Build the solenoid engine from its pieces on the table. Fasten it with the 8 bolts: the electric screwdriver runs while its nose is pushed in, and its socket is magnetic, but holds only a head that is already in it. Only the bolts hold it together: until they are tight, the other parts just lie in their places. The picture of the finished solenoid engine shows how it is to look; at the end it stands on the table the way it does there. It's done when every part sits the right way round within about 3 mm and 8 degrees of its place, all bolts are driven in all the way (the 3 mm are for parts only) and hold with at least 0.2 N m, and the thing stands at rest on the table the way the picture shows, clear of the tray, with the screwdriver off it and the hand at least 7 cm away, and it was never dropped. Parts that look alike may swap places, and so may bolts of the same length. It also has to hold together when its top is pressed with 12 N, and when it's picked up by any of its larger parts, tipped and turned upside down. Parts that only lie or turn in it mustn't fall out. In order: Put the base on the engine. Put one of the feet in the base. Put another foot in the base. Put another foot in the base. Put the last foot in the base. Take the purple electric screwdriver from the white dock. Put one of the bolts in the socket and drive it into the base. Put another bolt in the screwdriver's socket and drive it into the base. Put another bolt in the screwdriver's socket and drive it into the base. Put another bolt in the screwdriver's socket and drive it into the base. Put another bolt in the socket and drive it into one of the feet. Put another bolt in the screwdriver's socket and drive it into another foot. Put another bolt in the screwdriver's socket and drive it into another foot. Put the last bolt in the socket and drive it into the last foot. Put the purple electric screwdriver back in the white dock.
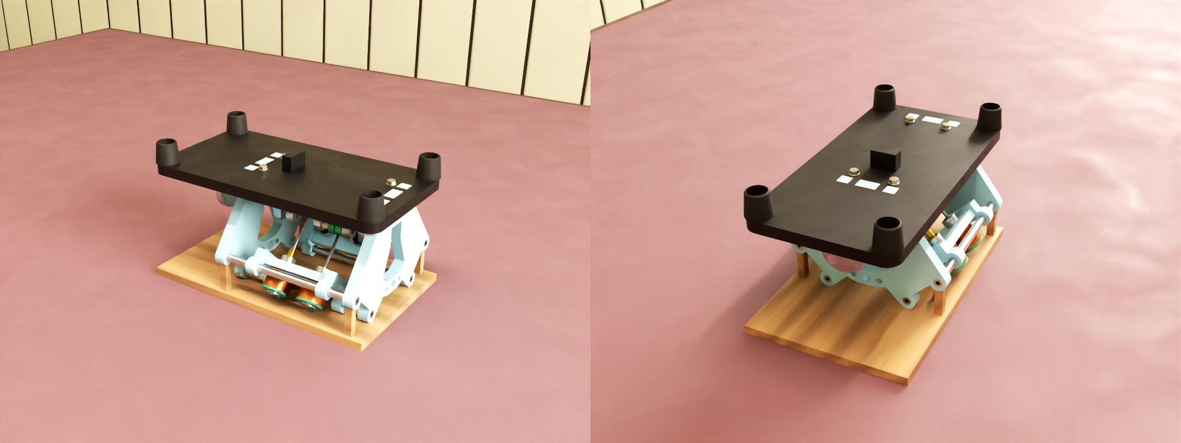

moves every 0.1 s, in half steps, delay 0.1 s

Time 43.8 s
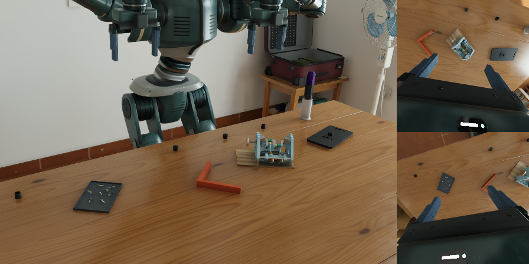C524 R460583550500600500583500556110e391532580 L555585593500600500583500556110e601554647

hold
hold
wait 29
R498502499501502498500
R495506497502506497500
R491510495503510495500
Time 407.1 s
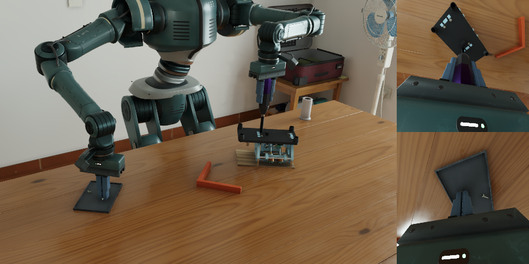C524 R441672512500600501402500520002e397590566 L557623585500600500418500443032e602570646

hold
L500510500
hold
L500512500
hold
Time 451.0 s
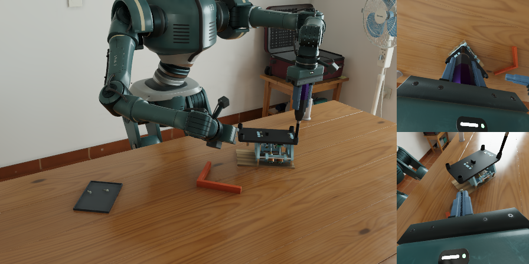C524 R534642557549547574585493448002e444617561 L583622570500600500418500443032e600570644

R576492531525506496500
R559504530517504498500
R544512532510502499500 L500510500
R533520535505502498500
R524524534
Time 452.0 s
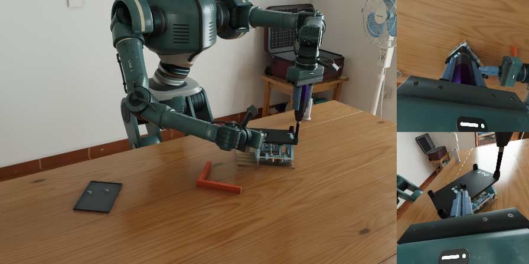C524 R555648572553531579583500444002e462623569 L583622570500600500418500442032e600571644

R500508500
hold
R500508500 L500512500
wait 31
L501510498
L501506498
L500500500
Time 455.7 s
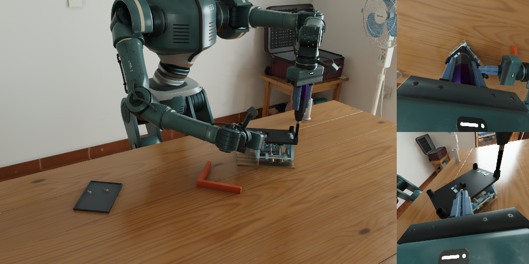C524 R555648572554530579583500444002e463623569 L583622570500600500418500443032e600571643

L500494500
L500484500
L497472501502502501500
R500506500 L487454502502504501500
R500504500 L476452502500508500500
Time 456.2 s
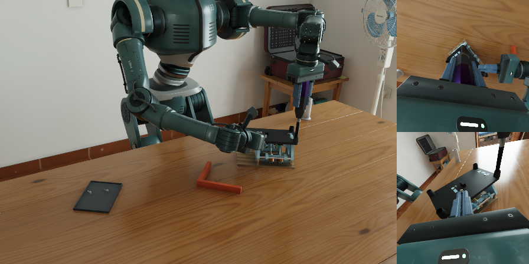C524 R555648572553530579583500444002e463624569 L583619571500600500418500443032e600569643

R498500499 L455456502500514500500
R496492495 L435462505500520500500
R488482484 L421470506500526500500
R479472477 L415478510500530500500
R466468474501502498500 L410482509500530500500
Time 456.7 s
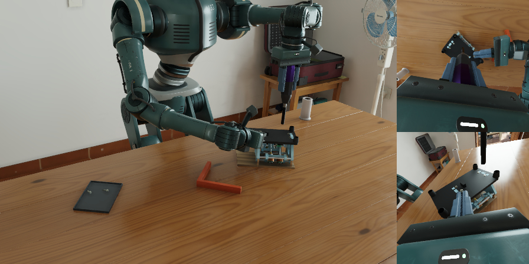C524 R553645570553531579583500444002e460622567 L566607572500600500408500460032e596563639

R456466480504504497500 L408482508500530500500
R444470494504508497500 L406482509500532500500
R433480509506510497500 L403484510500532500500
R422492521508514493500 L402486512500530500500
R415500528509516491500 L406486512502530501500
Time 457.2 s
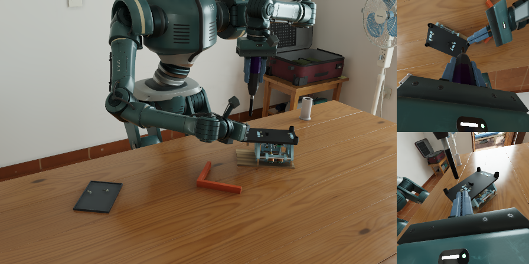C524 R541638568559528576579500439002e445624567 L543604575500600500401500486032e589561633

R413502534509516491500 L408486513501532503500
R418500532509516491500 L411488512499530502500
R427500528508514493500 L419494510500526500500
R440502521506510494500 L434504507500520500500
R457502515505508496500 L457514503500514500500
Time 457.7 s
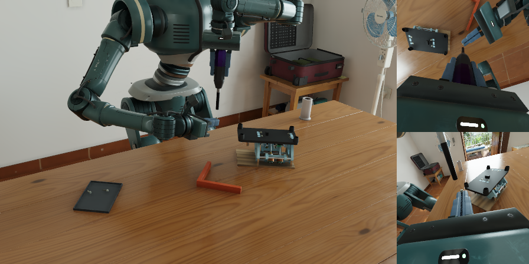C524 R516638577573517567568500426002e410628580 L516601578500600501401500517032e574559623

R476502510504504497500 L476518502500508500500
R491502504 L489516503
R497500501 L496512503
L502506501
hold
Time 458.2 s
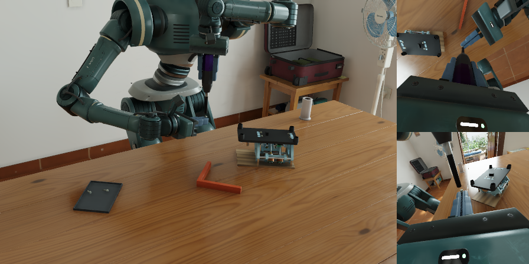C524 R512639578575514565566500425002e407627582 L511605579500600501402500522032e572560621

hold
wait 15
L498500499
L499504497
L500506496
L501504498
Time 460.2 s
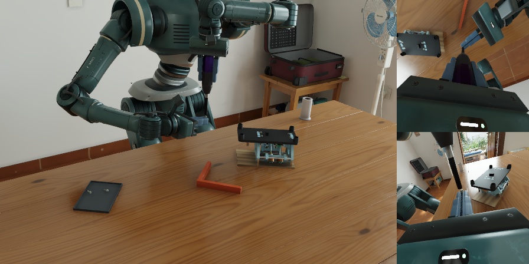C524 R512639578575514565566500425002e407627582 L511606578500600501402500521032e572561621

L500504500500492500500
L500502500500478500500
L500500500499466502500
R500498500 L499500502497462501500
L499500502500462500500
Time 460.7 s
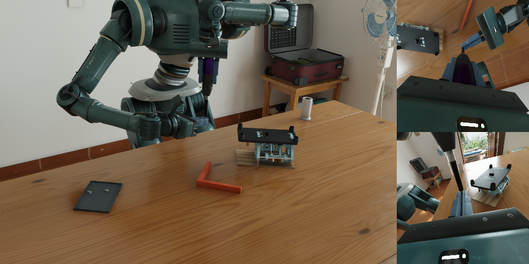C524 R511639578575514565566500425002e407627582 L511607578500600501400500506032e572561621

L498502499500462500500
L498502499500462500500
L500502500500462500500
L502500501499462502500
L502500501499462502500
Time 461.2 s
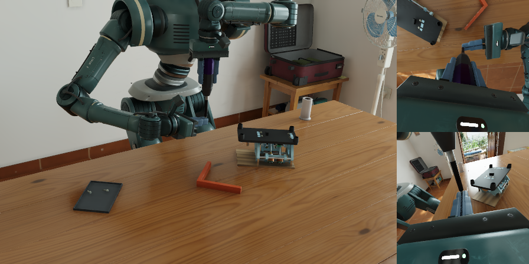C524 R511639578574515565566500425002e407627582 L511607578500600500406500466032e572560622

L500502500500462500500
L498500499500462500500
L498500499500462500500
L500498500500462500500
L500498500500462500500
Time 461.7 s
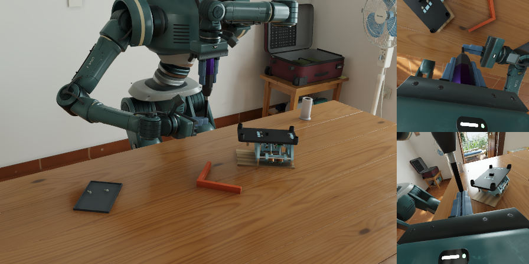C524 R511639578575514565566500425001e407627582 L511608578499600500422500437032e572559622

L502498501500462500500
L502500501500462500500
L500500500500462500500
L500500500500462500500
L500500500500462500500
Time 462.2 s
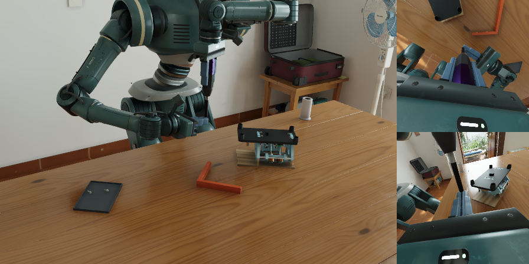C524 R512639578575514565566500425001e407627582 L511608578499600500454500411032e572557622

L500500500500462500500
L500500500500462500500
L500500500501468498500
hold
hold
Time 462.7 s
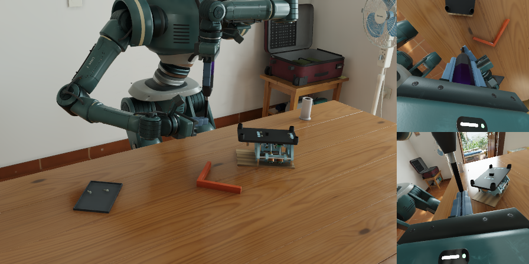C524 R512639578575514565566500425001e407627582 L511608578499600500484500401032e572556622

L502500501498500499500
hold
hold
hold
hold
hold
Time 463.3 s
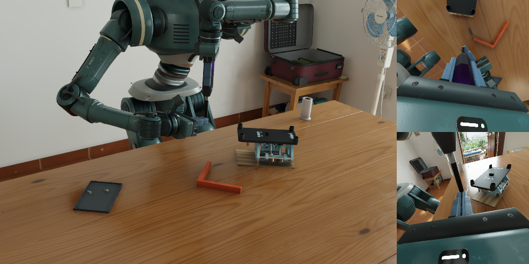C524 R512639578575514565566500425001e407627582 L511608578499600500485500401032e572556622

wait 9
R500500500500500500514
R500500500500500500508
hold
hold
hold
hold
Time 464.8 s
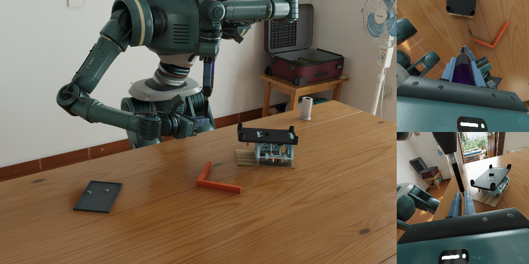C524 R512639578575514565566500425008e407627582 L511608578500600499485499401032e572556622

R498500499
R497498498
R490498494
R479500484500502504500
R469504474499502513500 L508498502500502500500
R459510466497504521500 L518498505500506500500
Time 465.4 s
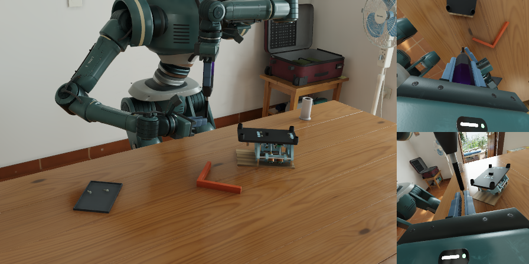C524 R508639576575517564565502424008e404624581 L511608578500600499485499401032e573556623

R453516460497506530500 L536498509500512500500
R449520460497506537500 L559498513500518500500
R448522457495508541500 L578500516500524500500
R446526454494510543500 L589500518500530500500
R443526454494512543500 L594500516501532498500
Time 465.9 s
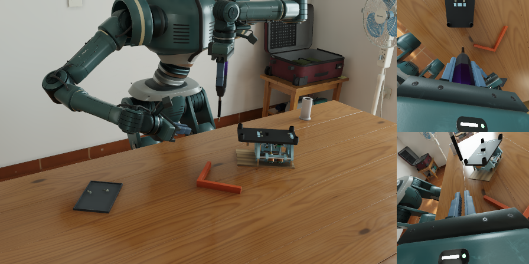C524 R496643566570539560558518420008e397614577 L524608581499600499472499404032e583557629

R439526454493514542500 L599500516501532498500
R439526457494514540500 L600502517500532500500
R441522453492516539500 L602502518500532500500
R442520452490518538500 L601500520501530498500
R441520453490520538500 L599500519501532498500
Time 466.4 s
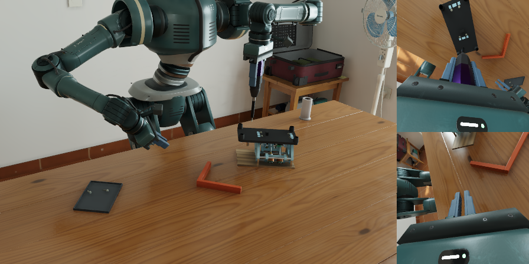C524 R479650553556568548536532412008e392601574 L552609586499600499444499417032e599561644

R442518456490520538500 L595502519500532500500
R444518457488522537500 L595502519500530500500
R443518454487522536500 L584504513500526500500
R442520452485522535500 L564508508500522500500
R439520450483524534500 L541510505500516500500
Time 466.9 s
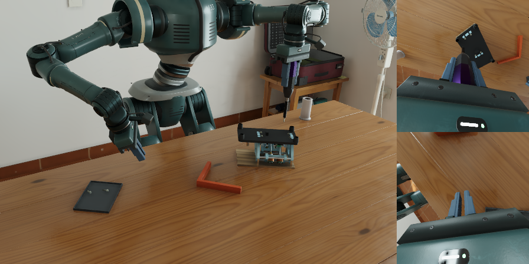C524 R462656539533590528502529404008e389593573 L580611591499600500421499438032e609565660

R437518453484524532500 L520508502500508500500
R438516456482524531500 L509504500
R440516455482526529500
R447516459482522524500
R457518467485518519500
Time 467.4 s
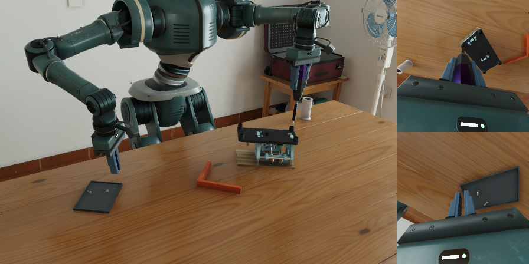C524 R445661526509599507473509404008e388590573 L584613591499600500418499443032e610566661

R469518478489512515500 L498498499500502500500
R484516488495506509500
R496510495 L500498500
hold
R500500500
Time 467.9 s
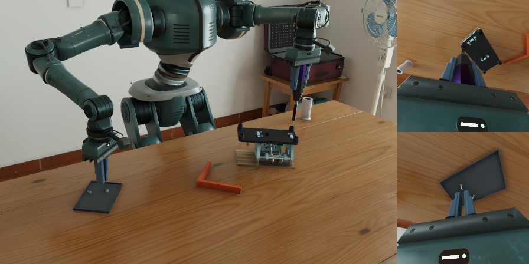C524 R439665521500600501465501406008e388591573 L584613591499600500417499444032e610566661

hold
hold
hold
hold
hold
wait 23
